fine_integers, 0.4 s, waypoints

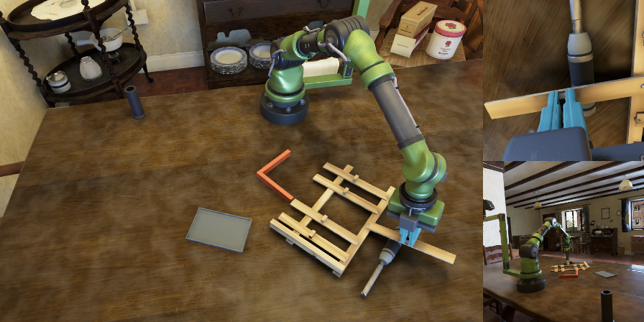R 561 162 815, 15 14 -98, -70 -68 -21, 7. Camera 884 -242 1508, -66 6 -74, 14 99 -4
56115,16221,81472,-27140,11497,-1283,677

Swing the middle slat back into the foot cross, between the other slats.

52640,18417,81407,-29203,4904,-548,0
